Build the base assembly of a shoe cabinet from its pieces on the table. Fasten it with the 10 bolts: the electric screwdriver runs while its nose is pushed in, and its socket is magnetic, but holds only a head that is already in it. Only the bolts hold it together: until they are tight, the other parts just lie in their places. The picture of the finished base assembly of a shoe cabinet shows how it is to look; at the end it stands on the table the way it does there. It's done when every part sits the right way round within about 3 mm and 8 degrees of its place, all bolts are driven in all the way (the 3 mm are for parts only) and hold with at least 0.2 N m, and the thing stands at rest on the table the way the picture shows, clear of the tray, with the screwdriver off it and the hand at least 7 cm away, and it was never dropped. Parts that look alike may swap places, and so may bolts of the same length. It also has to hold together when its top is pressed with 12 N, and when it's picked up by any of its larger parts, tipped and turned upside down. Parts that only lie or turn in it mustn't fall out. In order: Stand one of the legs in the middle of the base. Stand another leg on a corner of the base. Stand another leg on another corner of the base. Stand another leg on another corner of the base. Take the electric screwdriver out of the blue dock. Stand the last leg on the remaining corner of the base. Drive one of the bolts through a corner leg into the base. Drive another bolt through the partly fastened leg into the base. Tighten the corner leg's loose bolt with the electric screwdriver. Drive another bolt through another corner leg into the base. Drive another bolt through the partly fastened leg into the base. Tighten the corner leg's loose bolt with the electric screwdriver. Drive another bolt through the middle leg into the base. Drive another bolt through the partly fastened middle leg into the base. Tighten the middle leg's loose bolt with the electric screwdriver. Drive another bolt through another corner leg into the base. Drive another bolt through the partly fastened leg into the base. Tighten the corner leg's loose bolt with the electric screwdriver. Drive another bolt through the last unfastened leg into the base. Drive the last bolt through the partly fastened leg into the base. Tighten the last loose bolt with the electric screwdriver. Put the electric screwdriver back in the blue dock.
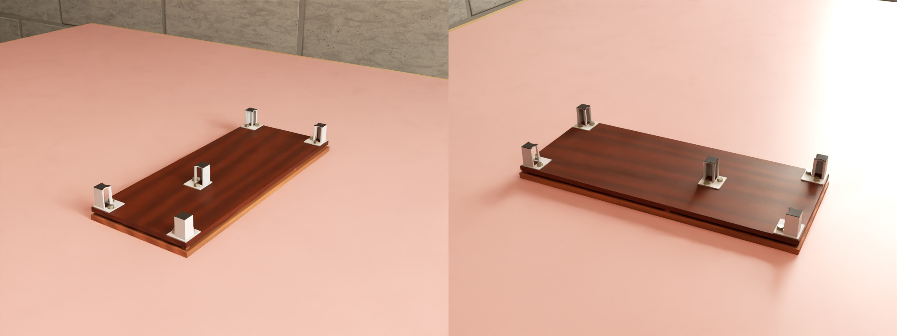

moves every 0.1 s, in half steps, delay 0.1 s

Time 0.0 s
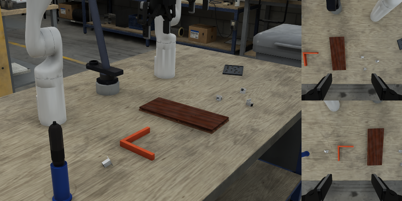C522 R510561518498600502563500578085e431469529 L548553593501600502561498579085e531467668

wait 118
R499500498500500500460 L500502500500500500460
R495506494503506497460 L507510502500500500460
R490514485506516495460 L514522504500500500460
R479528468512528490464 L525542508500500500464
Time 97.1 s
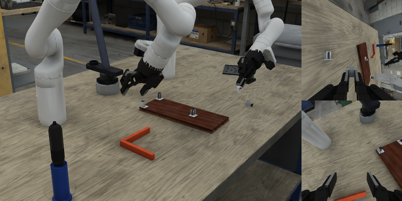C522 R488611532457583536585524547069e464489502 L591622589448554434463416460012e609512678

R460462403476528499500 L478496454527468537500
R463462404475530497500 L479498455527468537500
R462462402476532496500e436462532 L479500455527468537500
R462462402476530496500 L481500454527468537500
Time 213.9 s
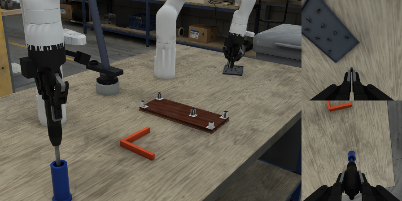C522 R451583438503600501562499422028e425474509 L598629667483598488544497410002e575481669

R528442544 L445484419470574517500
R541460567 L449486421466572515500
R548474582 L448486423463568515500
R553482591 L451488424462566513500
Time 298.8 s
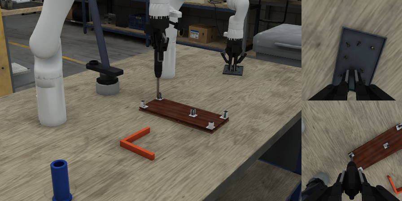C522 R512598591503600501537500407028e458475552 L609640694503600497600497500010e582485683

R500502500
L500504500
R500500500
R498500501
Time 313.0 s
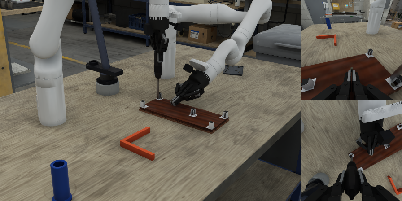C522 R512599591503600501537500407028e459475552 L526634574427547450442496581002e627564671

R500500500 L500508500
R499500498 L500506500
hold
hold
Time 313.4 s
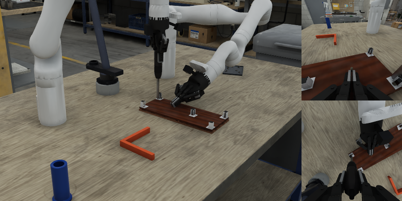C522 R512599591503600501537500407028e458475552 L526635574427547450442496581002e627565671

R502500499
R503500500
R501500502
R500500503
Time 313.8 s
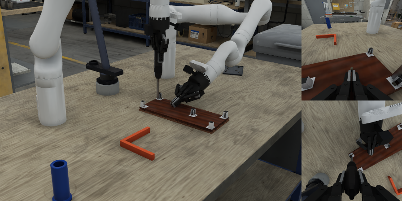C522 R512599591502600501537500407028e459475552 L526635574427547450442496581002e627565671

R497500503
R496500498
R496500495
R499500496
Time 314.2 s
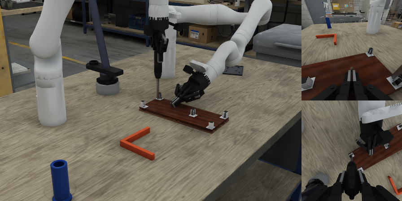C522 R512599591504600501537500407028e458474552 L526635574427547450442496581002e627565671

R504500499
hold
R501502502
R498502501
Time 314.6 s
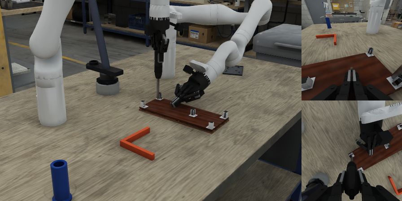C522 R512599591502600501537500407028e459475552 L526635574427547450442496581002e627565671

hold
R499504498
hold
hold
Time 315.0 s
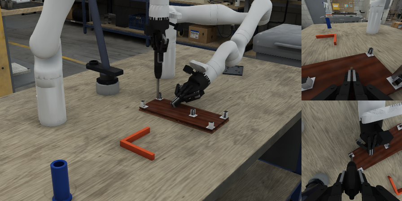C522 R512599591503600501537500407028e459475552 L526635574427547450442496581002e627565671

hold
hold
Le502516506
hold
hold
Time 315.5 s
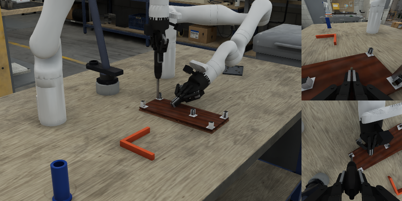C522 R512599591503600501537500407028e459475552 L526635574427547450442496581002e627567672

R500504500
R500508500
R500510500
hold
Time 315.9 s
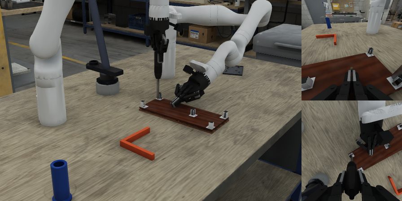C522 R512599591503600501537500407028e459475552 L526635574427547450442496581002e628567672

R500508500
hold
hold
R499508498
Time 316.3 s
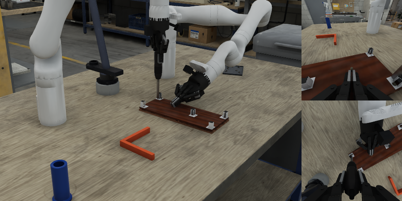C522 R512600591503600501537500407028e459475552 L526635574427547450442496581002e628567672

hold
hold
R500508500
hold
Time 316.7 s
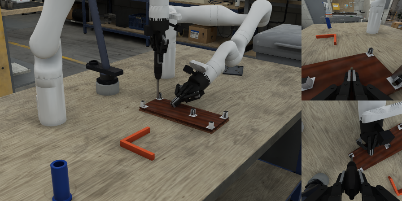C522 R512600591503600501537500407028e459475552 L526635574427547450442496581002e628567672

hold
R500508500
R500510500
hold
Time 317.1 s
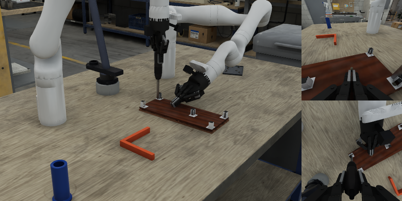C522 R512600591503600501537500407028e459475552 L526635574427547450442496581002e628567672

hold
R499510498
hold
hold
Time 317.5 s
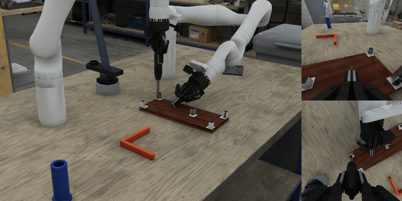C522 R512600591503600501537500407028e459475552 L526635574427547450442496581002e628567672

hold
hold
hold
hold
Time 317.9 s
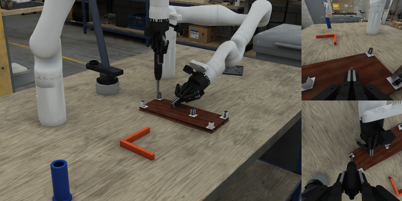C522 R512600591503600501537500407028e459475552 L526635574427547450442496581002e628567672

hold
hold
hold
hold
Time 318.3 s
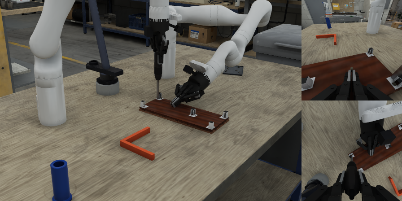C522 R512600591503600501537500407028e459475552 L526635574427547450442496581002e628567672

hold
hold
hold
R500508500
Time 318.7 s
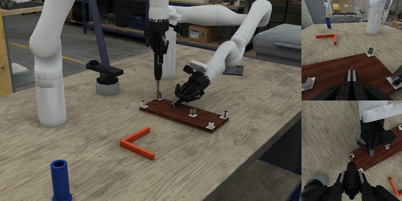C522 R512600591503600501538500408028e460475552 L526635574427547450442496581002e628567672

hold
hold
hold
hold
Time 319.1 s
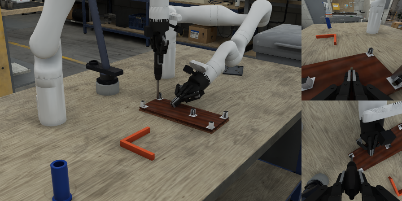C522 R512601591503600501537500407028e460475552 L526635574427547450442496581002e628567672

hold
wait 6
R500502500
R500494500
R500490500
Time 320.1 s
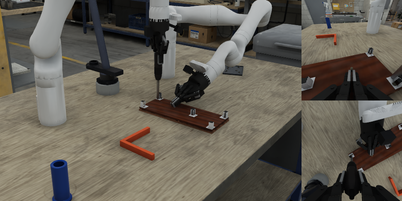C522 R512600591503600501537500407028e459475552 L526635574427547450442496581002e628567672

R500490500
R499486498
R497484497
R504486492
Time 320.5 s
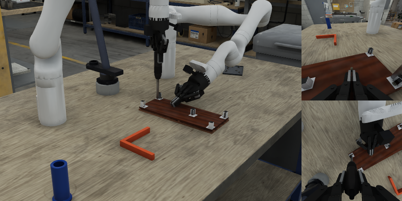C522 R512599591503600501537500407028e458474552 L525635573427547450442496581002e627567672

R510496487
R518502491
R521500501
R518498509
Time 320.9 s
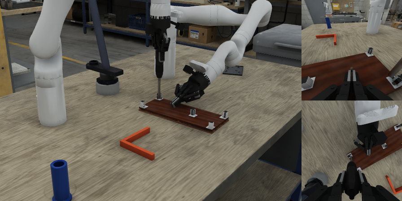C522 R514598589503600501537500407028e460475551 L526635573427547450442496581002e627567672

R510498515
R500500513
R499500506
hold
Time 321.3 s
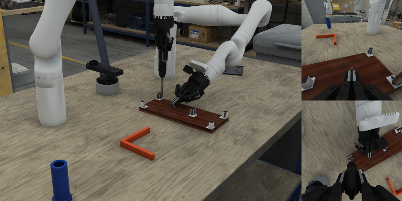C522 R516598591503600500537499407028e461476552 L526635573427547450442496581002e627567672

hold
R500498500
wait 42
R498500501
R497502500
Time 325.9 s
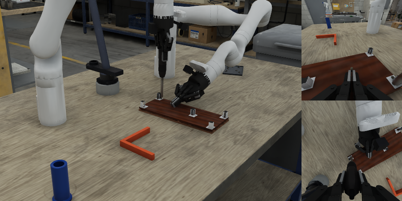C522 R516598591503600501537500407028e461476552 L526635573427547450442496581002e627567672

R497504500
hold
R500502500
hold
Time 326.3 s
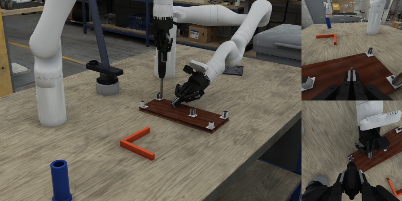C522 R516599591503600501537500407028e461476552 L526635573427547450442496581002e627567672

hold
hold
hold
R501500502
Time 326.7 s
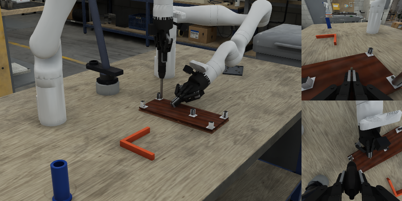C522 R516599591503600501537500407028e461476552 L526635573427547450442496581002e627567672

R498500501
hold
R496502498
R499500496
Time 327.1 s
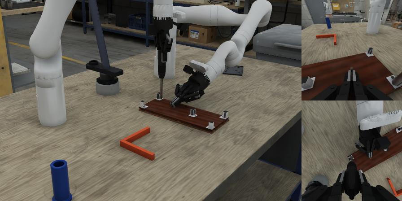C522 R515599591503600501537499407028e461476552 L526635573427547450442496581002e627567672

R500500497
R504500499
R504500502
R501502504
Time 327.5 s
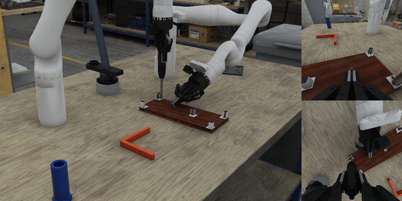C522 R516599591502600501537500407028e462476552 L526635573427547450442496581002e627567672

hold
R497502500
R499506498
R499510498
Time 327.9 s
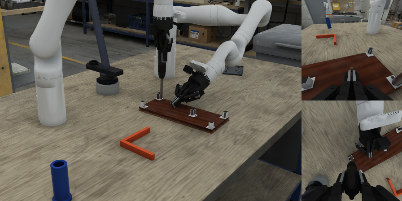C522 R516599591503600501537499407028e461476552 L526635573427547450442496581002e627567672

R500510500
hold
R500508500
R500508500
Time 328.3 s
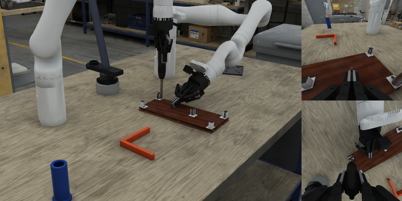C522 R516600591503600501537499407028e462476553 L526635573427547450442496581002e627567672

hold
R499508498
hold
hold
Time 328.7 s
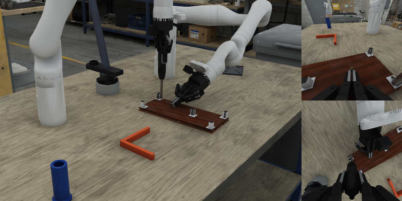C522 R516600591503600501537500407028e462476553 L526635573427547450442496581002e627567672

R500508500
hold
hold
R499508498
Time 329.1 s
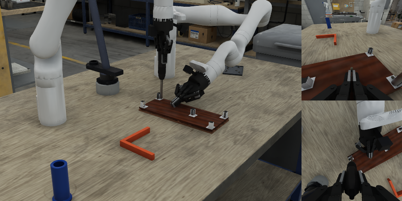C522 R516600591503600501537500407028e462476553 L526635573427547450442496581002e627567672

hold
R499508498
hold
hold
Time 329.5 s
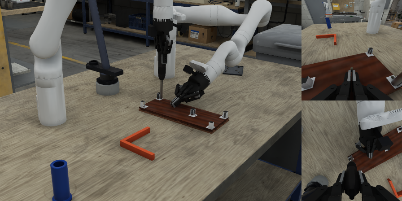C522 R516600591503600501537500407028e462476553 L526635573427547450442496581002e627567672

R500510500
hold
hold
R499508498
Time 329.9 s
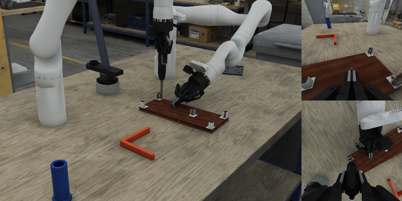C522 R516601592502600500538499408028e463477553 L526635573427547450442496581002e627567672

hold
hold
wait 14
R499506498
R500502500
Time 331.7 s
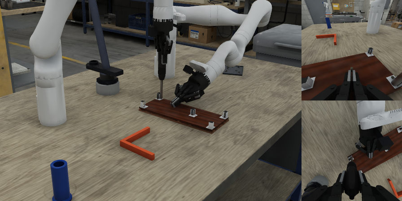C522 R516601591503600501537500407028e462476553 L526635573427547450442496581002e627567672

R500494500
R502484499
R503470495 L500502500
R511446488 L500498500
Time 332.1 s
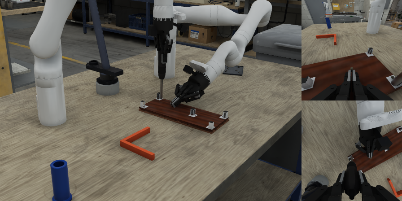C522 R516599591503600501537500407028e461476552 L525635573427547450442496581002e627567672

R519434479 L503490500
R526428469 L504476499498500501500
R531426459 L512464496497500505500
R533430452 L521460491493500511500
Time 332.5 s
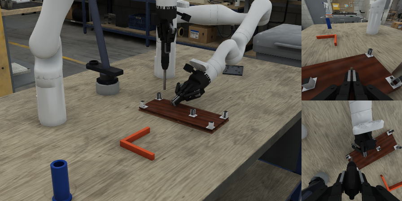C522 R520585586503600501537500407028e456474549 L526632573427546450442496581002e627566674

R540444444 L530460489490500516500
R546464437 L534464488487502519500
R545486435 L531472488488502517500
R540498442 L524480491492500512500
